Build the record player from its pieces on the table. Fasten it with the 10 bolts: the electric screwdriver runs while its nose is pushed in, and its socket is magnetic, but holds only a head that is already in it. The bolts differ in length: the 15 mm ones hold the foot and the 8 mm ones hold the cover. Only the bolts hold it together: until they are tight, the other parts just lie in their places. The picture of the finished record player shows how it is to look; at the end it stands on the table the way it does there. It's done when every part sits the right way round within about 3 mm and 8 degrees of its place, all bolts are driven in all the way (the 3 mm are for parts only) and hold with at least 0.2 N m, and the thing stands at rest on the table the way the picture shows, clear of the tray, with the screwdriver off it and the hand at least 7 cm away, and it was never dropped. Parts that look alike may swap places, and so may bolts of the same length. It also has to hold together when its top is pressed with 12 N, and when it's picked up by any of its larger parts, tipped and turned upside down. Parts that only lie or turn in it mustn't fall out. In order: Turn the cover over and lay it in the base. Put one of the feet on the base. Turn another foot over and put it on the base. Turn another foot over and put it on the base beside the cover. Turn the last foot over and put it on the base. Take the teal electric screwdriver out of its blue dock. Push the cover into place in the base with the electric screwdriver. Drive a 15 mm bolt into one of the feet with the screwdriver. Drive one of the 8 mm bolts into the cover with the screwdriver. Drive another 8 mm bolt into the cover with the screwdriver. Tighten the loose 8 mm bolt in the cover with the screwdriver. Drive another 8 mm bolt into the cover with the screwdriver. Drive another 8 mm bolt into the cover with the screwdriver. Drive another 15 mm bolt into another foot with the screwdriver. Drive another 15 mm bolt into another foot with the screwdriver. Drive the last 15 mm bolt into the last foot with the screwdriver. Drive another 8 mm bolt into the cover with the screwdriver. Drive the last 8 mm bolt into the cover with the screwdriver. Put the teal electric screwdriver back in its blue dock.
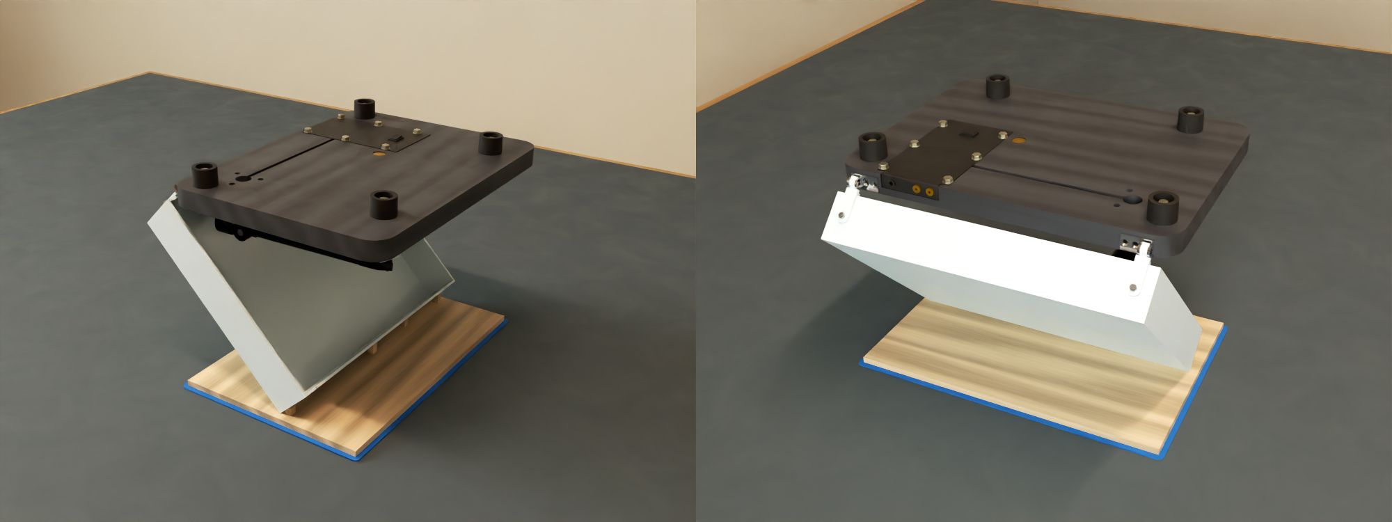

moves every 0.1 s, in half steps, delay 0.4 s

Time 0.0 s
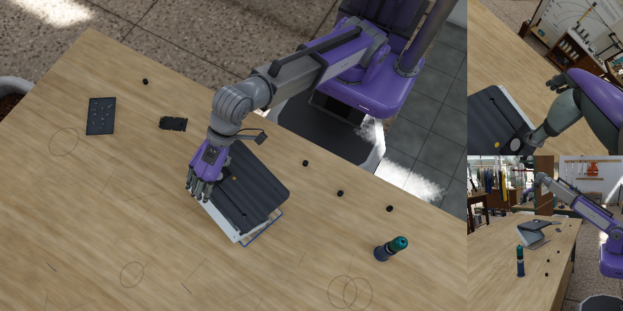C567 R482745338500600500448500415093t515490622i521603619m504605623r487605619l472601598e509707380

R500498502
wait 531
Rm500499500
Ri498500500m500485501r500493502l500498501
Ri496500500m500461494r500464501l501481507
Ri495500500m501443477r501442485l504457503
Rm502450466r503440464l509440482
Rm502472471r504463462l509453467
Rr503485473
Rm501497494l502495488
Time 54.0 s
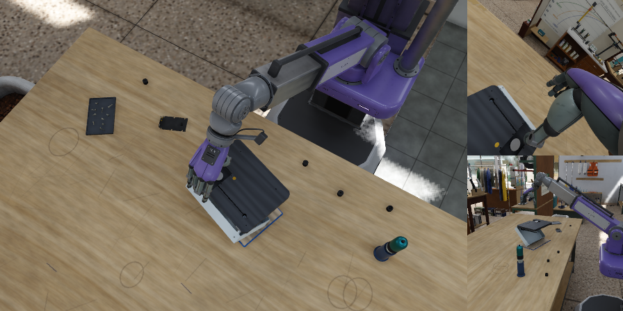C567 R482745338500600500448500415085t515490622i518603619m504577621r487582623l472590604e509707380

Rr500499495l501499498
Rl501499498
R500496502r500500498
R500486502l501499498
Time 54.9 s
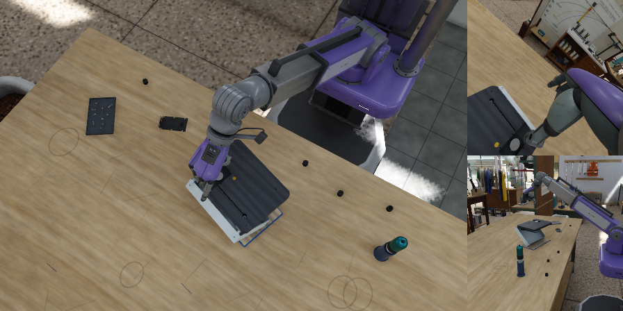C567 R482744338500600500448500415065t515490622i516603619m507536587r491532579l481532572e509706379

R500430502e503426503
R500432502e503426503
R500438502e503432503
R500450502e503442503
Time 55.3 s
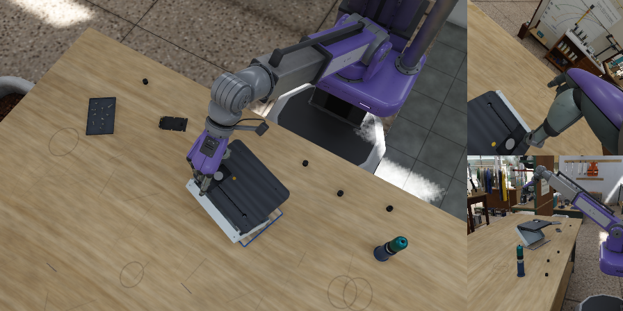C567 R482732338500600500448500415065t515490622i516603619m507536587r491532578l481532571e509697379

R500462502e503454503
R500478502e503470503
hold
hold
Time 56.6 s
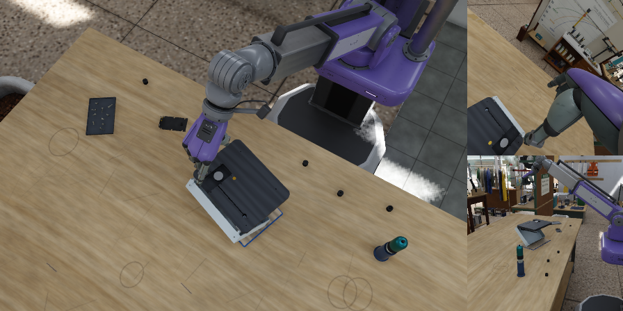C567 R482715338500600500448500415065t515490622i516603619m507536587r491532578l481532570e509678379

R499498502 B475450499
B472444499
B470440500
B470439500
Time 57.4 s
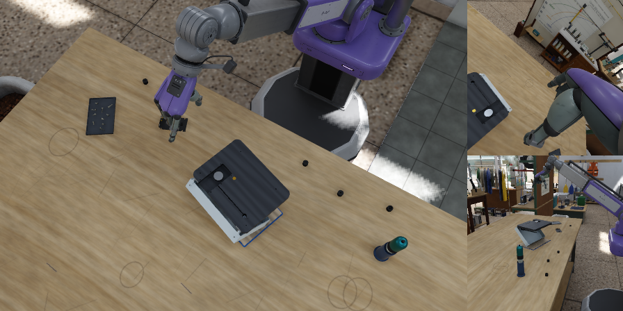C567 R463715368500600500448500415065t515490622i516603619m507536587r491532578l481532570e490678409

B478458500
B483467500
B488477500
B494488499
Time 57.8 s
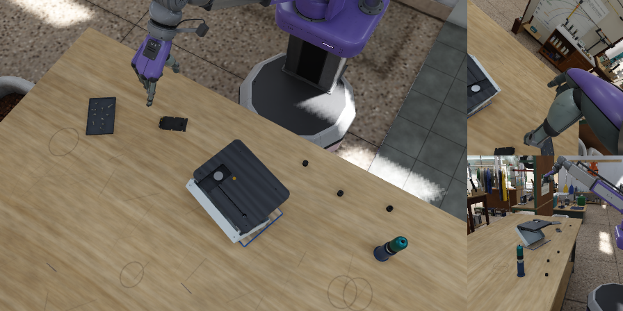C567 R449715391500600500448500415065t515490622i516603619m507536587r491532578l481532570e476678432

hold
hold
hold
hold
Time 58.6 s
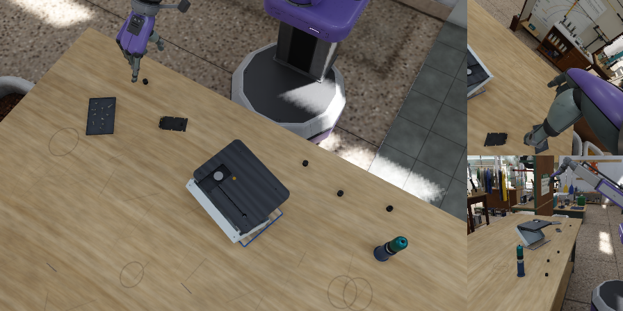C567 R440715406500600500448500415065t515490622i516603619m507536587r491532578l481532570e466678447

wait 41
R500500502t500503500i500498501
R499508502502502501500t500506500i499495502
R497518505504506501500t500509500i499492502
R497534505509512502500t500510500i499491502
R496550507513516503500t500511500i500490502
R492568508519520503500t500511500
R488580511522524507500t500510500i500494501
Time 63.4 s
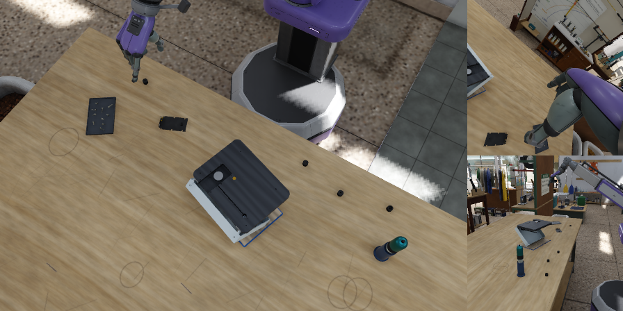C567 R440716406500600501447501415061t515493622i516601619m507536587r491532578l481532570e467678446

R486590512525526508500t500508500i500493501
R487594514525528508500t500506500i500491501
R485590514525528508500t500505500i500490501
R487588514525528508500t500504500i500489500
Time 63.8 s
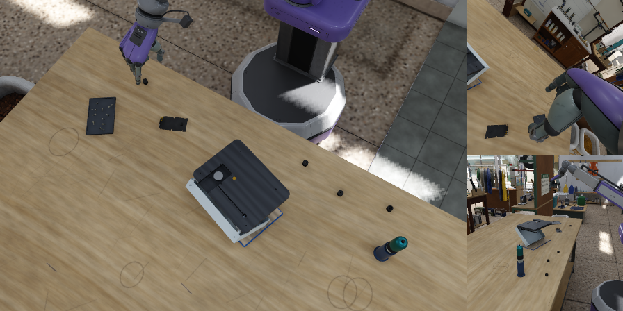C567 R438726407499600510439507421042t515506622i515590622m507536587r491532578l481532570e468685443

R485588514525530510500t500505500i500491500
R485590514525530510500t500506500
R487594514525528510500t500507500i500494500
R489594513525528508500t500506500i500493500
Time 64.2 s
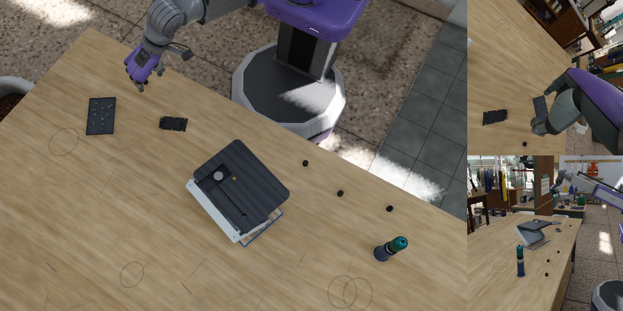C567 R435744410498596526425516436028t515515622i515580623m507536587r491532578l481532570e470700435

R489592513525528510500t500508500i501493499
R488590511523528511500t500509499i501494499
R488592511523528511500t501506498i501493499m500500499r500499499
R488594511523528509500t502518492i503479494m500499496r500499496l501499497
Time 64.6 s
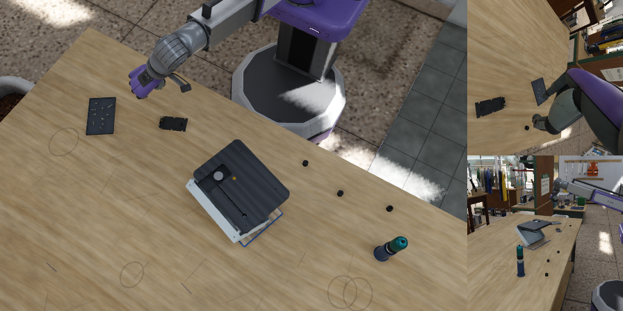C567 R433762413499590543412520456017t515522622i515570623m507536587r491532578l481532570e471717426

R491594513525528510500t504531483i506465484m500498496r500499496l502499496
R491594515525528510500t499498502i499507501m499500500r500500499l501500500
R491590513523526511500m500501503r500500502l500501502
R490588511521524509500
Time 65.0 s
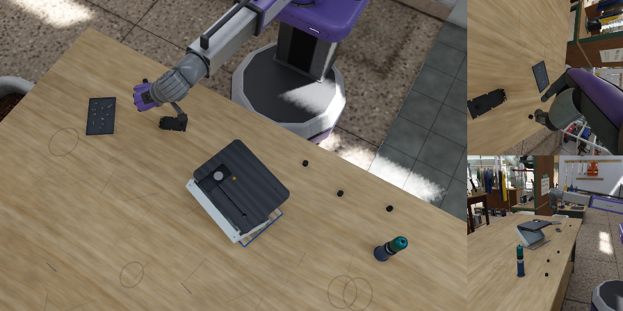C567 R431781416504582557404520478003t515531621i516561622m507536587r491532578l481532570e469736417

R492580508517520508500t500497502l500501502
R494570508514516507500
R496554507509510504500
R497538505505506503500
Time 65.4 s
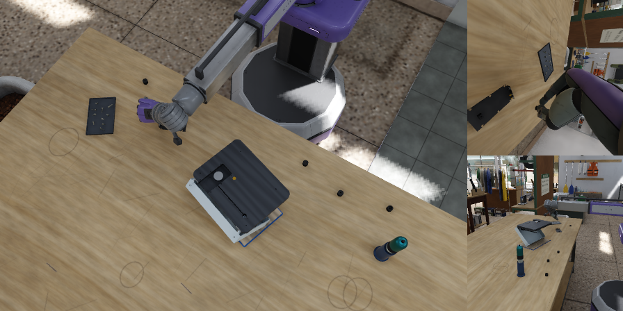C567 R429800419511571569401515500000t515537620i517557621m506536585r492531577l482532569e465757408

R499522502
R500512502
R500504502500500500500
hold
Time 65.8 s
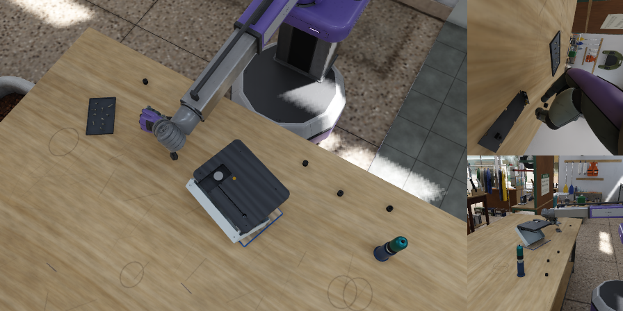C567 R428814421516564575401510513001t515534622i516562622m507536587r492531578l482533570e462774402

hold
hold
hold
hold
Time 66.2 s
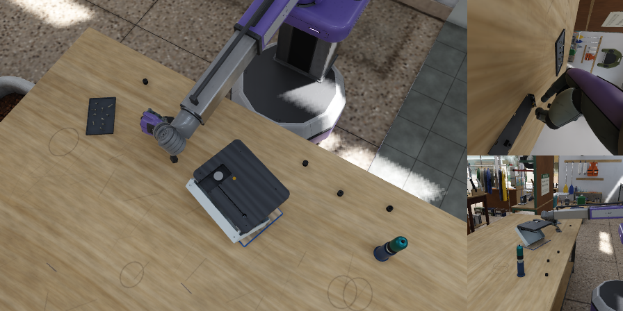C567 R428818421516564575401509514001t515534622i516562622m507536587r492531578l482533570e461777402

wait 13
R500500500
R500508500
R498514499
R498514500
R498512500
R499510502
R499508502
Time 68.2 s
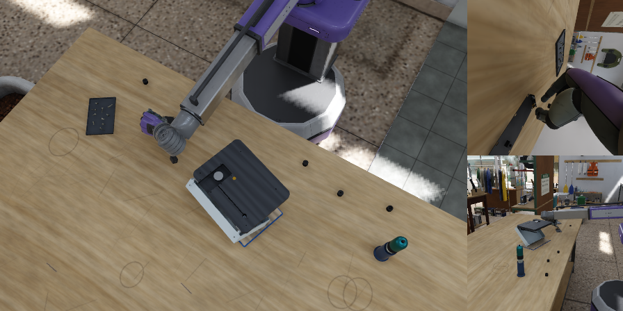C567 R428818420516564575401509514001t515534622i516562622m507536587r492531578l482533570e461778402

hold
hold
hold
hold
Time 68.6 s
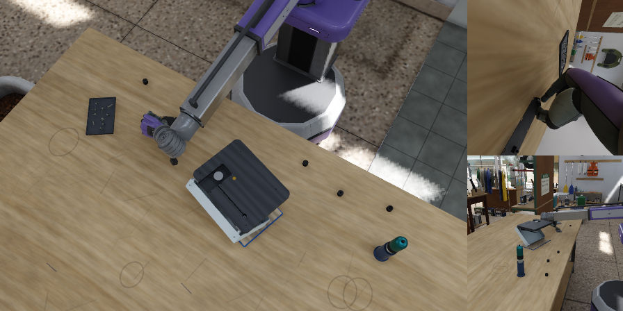C567 R427821420516564575401509514001t515534622i516562622m507536587r492531578l482533570e461780401

hold
hold
hold
R500496502
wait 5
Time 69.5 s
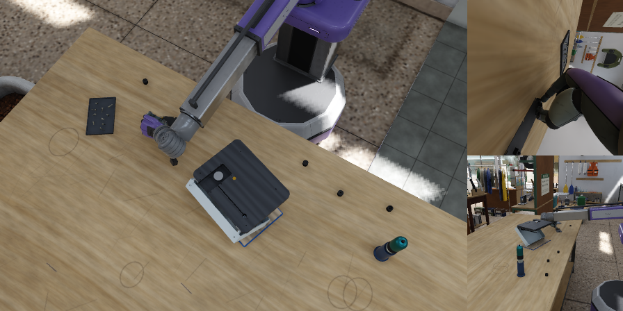C567 R427822420516564575401509514001t515534622i516562622m507536587r492531578l482533570e461781401

R500496502t500504500i499505501
Ri500502501
Ri501497500
Rt499500500i501495499
Rt500505498m500500499r500500499l501500500
Rt501510497i501494499m500498496r500499496l501499497
R500496502t501511496i500493498m500498496l502499496
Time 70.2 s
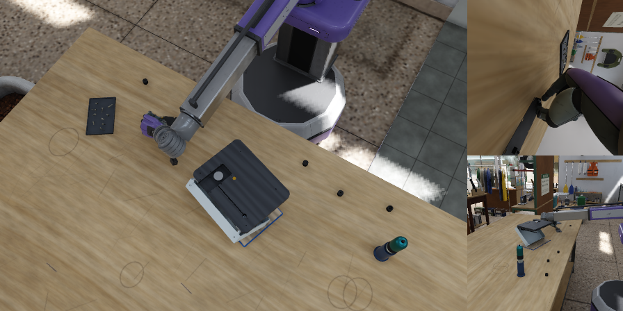C567 R427822420516564575401509514000t515537622i516565623m507536587r492531578l482533570e461780401

Rm500498496r500499496l502499496
Rt500509498i500496499m500498496r500499496l502499496
Rt500508498m500498496r500499496l501499496
Rm500498496r500499496l501499496
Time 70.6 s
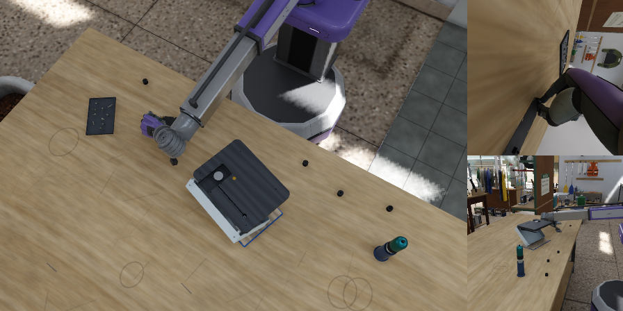C567 R427822420516564575401509514000t516542620i517558621m507536585r492531576l482532568e461780401

Rt500509498i501496499m500498496r500499496l501499496
Rt500510497i501494498m500498496r500499496
R500496502t500511497i501493498m500498496r500499496l500500498
Rt500512496i501492498r500499496
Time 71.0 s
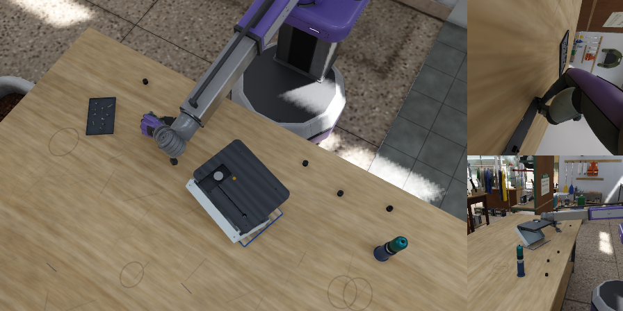C567 R427821420516564575401509514000t516544621i517556621m506536584r492529572l484531563e461780401

Rm501499496r500500496l500501499
Rt499512496i501492498l500501499
Rt499513495m501499496l500501499
Rr500501497
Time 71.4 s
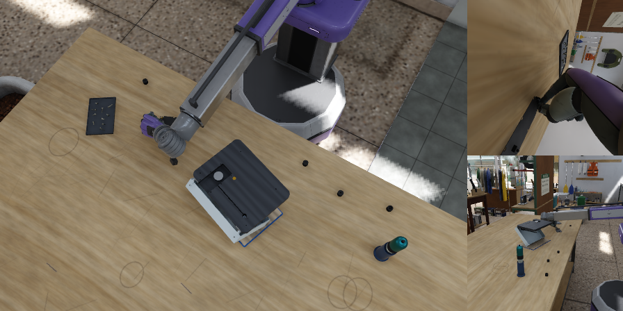C567 R427821420516564575401509514000t516545621i517555621m506536582r492528568l484530559e461780401

Rt499512495i501495498
Rt500512496i501494498m500499496
Rl501500501
R501500504496500499500
R501496506490500501500m501499496
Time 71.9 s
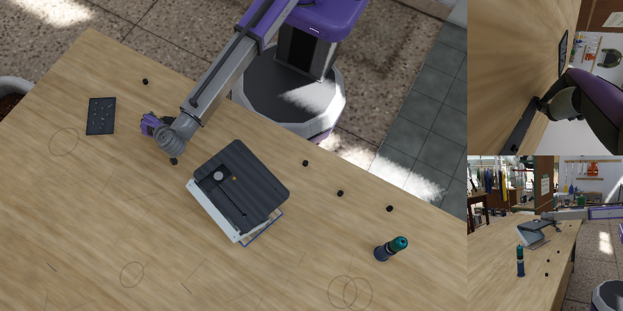C567 R427821420516564575401509514000t516546622i517553620m506537581r492529564l483531556e461780401

R500490508480500503500t500511496i501494498
R501484512470500504500t500510496
R502480514464500505500i501495499l500500502
R502480514460500506500t499503497i500497499m500498498r499501502l500500504
R497482511460500506500t499502497i500498499m500498500r499501504l500500506
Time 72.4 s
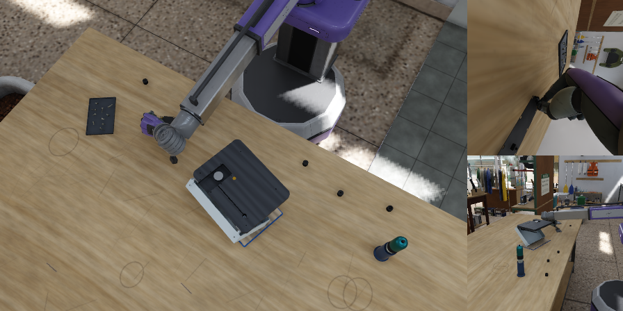C567 R427820420516567572401509514000t516546623i517554620m506538580r492529564l483531556e461779403

R500502500508500498500t499502498m500497501r499501506l500500507
Rt500506498i501496499m500498500
Rt500507497i501495498m500498498r500500499l501500501
Rt499506498i500497499m501498497r500500496l501500499
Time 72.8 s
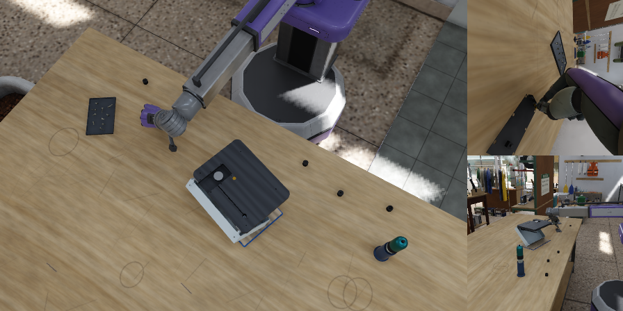C567 R427818422513583554401509511000t516546622i517553620m506538580r492529566l483531558e463770413

Rt499507497i500496499r500500497
Rm501499496r500500497l501500499
R499494502492500502500r500500497
R495488505478500504500t499505498i500498499
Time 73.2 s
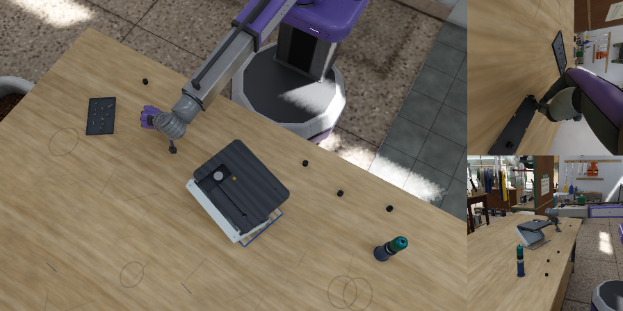C567 R427819422514579559401509512000t517545622i517552620m506536581r492530571l483531563e463771412

R494484508466500505500t499504498i500499500m500498498r499500500l500500502
R494484508464500505500t499507497i500496499r500500501l500500503
R491486506462500506500i501496499r500500499l501500502
R487486505462500506500m501499496r500500497l501500500
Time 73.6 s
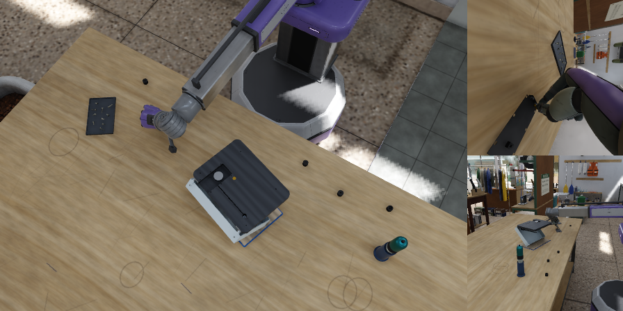C567 R427818422514581556401509512000t516544622i517552620m506536580r492530568l483531561e463771412

R487490505460500506500t499505498i500498499r500500497
R487492507462500506500m501498497r500500499l500501501
R487494507460500506500
R485494508460500506500t499506498m500498498
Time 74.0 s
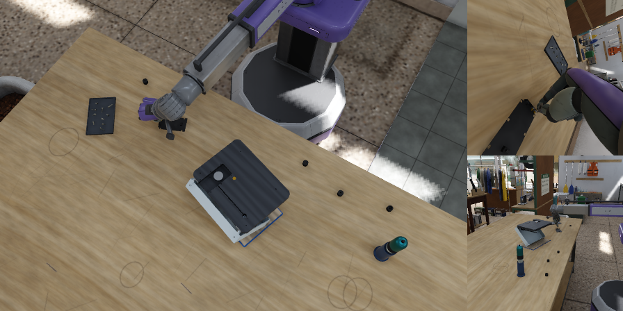C567 R425816422511593534401508510000t516544622i517552620m506535580r492530570l483531562e464765423

R485494508460500506500
R485496508460500506500l501500501
R485498508460500506500t499506498
R485500508462502506500m501499498r499500500l501500502
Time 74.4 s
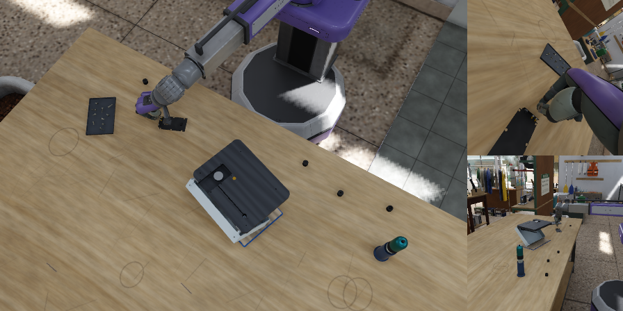C567 R422815422507599509400506508000t517544622i517552620m506535580r492530569l483531562e464762436

R485502508462500506500m501499499
R485502508460500506500t499505498r500500501
R485502508460500506500
R485504506460500504500m500499499l501500502
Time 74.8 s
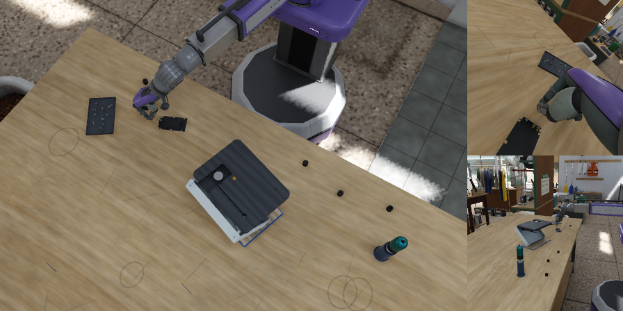C567 R419815422503598481400504506000t516544622i517552620m506535580r492530569l483531562e464763449

R485506506460500504500
R487508505460500506500t499506498
R487508507464500505500
R489512507468500504500
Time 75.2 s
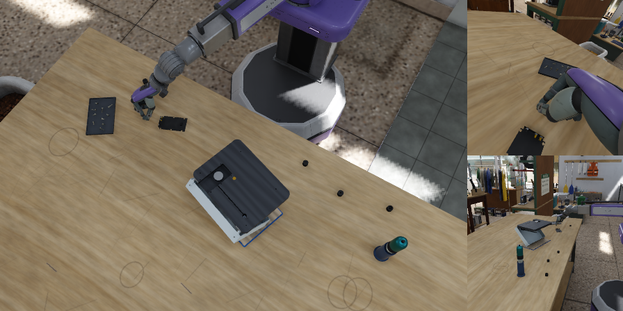C567 R416815422499590456400502506000t517544622i517552620m506535580r492530571l483531563e464767460

R492512510478502504500t499505498
R497514511
R496508509498506500500t499503498i500501500m501499500r499500500l500501502
R487504507500514498500t499499499i500502500m500500502r499501503
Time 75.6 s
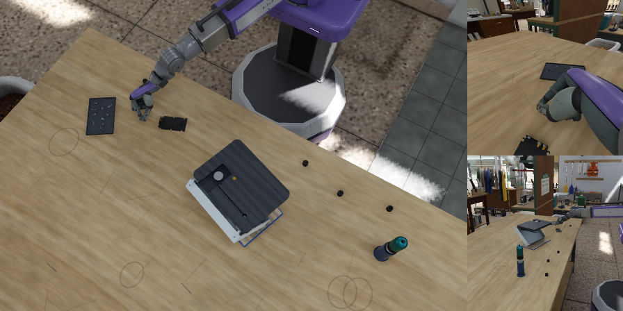C567 R413816422497576435400500505000t517544622i517552620m506535580r492530571l483531564e463775469

R487498505500516498500t498497500i499503501m500501503r499500504l500501505
Rt498495500i499503501m500501503r500501504l500501506
R501498504t498493500i499506501m500501503r500501503l500500504
R505500505502500501500t499491500i499508501m500501503l500501502
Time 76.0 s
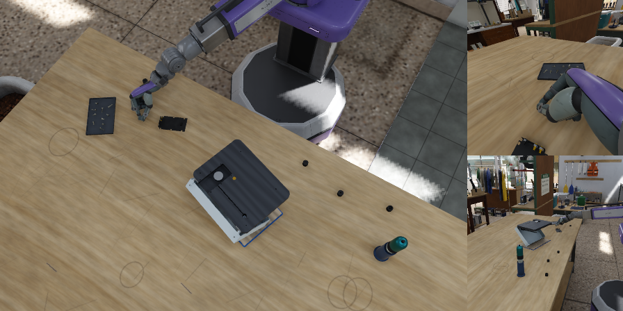C567 R412819424494571430400500508000t517544622i517553620m506535580r492530572l483531565e463780473

R512502505506500500500t500490500i499509501m500501503l500501501
R517500504508500498500t500489500i499510501m500501503
R518500499510500498500t500488500i499511501
R517500496510500498500t500488500i500511500
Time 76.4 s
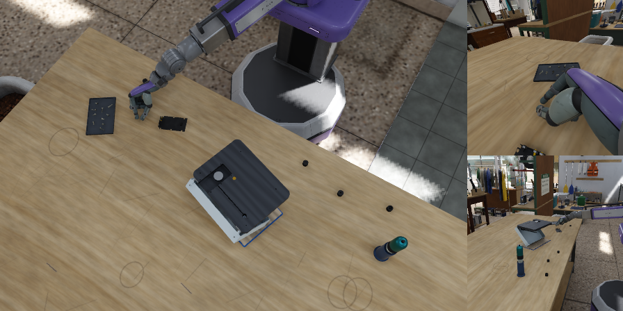C567 R410819424490571430401500514000t515537622i516559622m506536584r491531578l482532570e463780472

R512502499512500499500t500491500i500508500
R508506508514500498500
R506508515514500498500
R505508519512500499500
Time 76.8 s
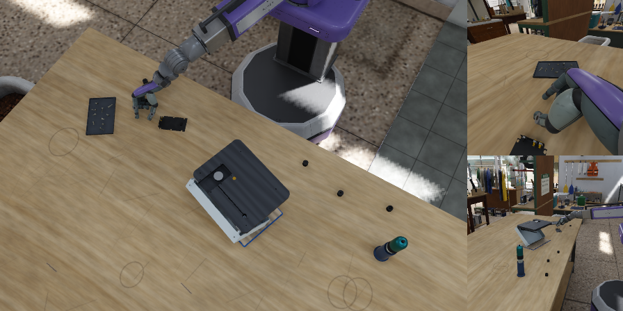C567 R413819425491575434401500514015t515524622i515572623m506537587r491532578l482532570e466779471

R504506522
R502502524
R503500526
R505496526
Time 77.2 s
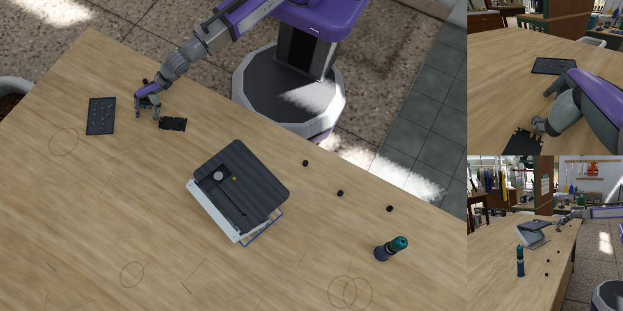C567 R415821427492581441401500514025t515517622i515577623m506537587r491532578l482532570e467777470

R504490522504500499500
R502478516508500498500
R500466506512500499500
R498456500518500497500
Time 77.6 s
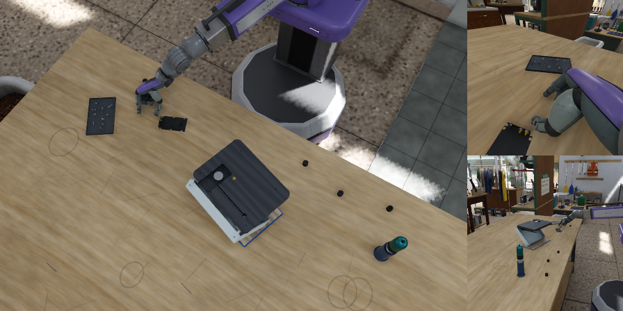C567 R416822431492582443401500514025t515517622i515577623m506537587r491532578l482532570e468777473

R498462499518500497500
hold
R500494500
hold
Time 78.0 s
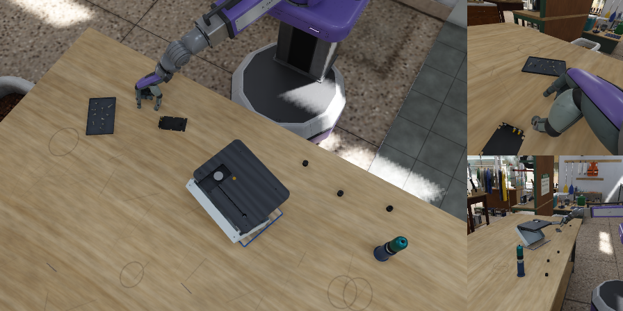C567 R416817434492585448401500514025t515517622i515577623m506537587r491532578l482532570e468773474

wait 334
Rt500501500i500504500
R502498500502500500500t500504500
R501498498504500499500t500508500i500499500
R503498495510500498500t500510500i500494500
R504498493516498498500t500510500i500493500
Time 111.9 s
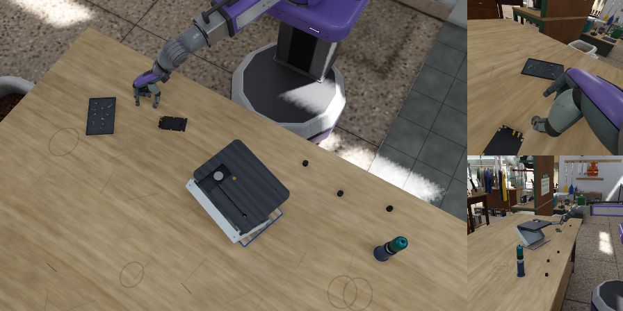C567 R416813434493588454401500514025t515517622i515577623m506537587r491532578l482532570e467768471

R508498490524498496500t500509500i500495500
R510498489528498495500t500502500i500494500
R509496485533498493500t500502500i500492499
R509496485535498493500t500502500i500491499
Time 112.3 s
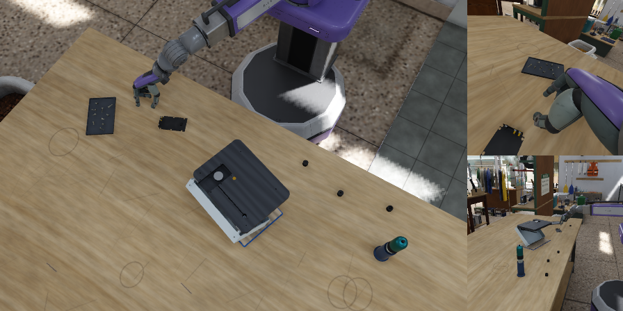C567 R416813433494590458401500514016t515526622i515576623m506537587r491532578l482532570e467767470

R508496482537498492500t500503500
R508498483537498492500i500499500
R510500483537498492500i500499500
R510500483537500492500
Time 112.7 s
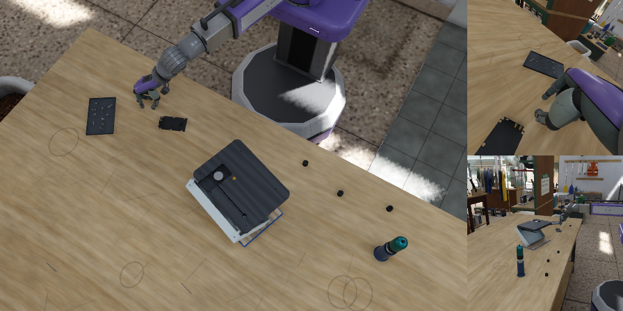C567 R418813431498597477401501513006t515531622i515567623m506537587r491532578l482532570e466764461

R510498481537500492500i501498500
R510496481539498492500t501507498i501495499m500499499r500499499l501500500
R510496483539498492500t501513495i502488497m500498496r500499496l501499497
R510498483537498492500t500499500i499500500m501500500r500499500l500500501
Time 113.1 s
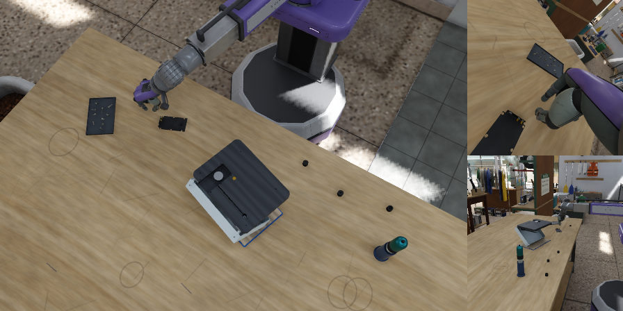C567 R420813429504600502401503512002t515533622i516564622m506537587r491532578l482532570e464761447

R510500483537498492500t499494502i499504501m500501501r500500501
R510500483537498492500
R511500485537498492500
R511502485537498492500
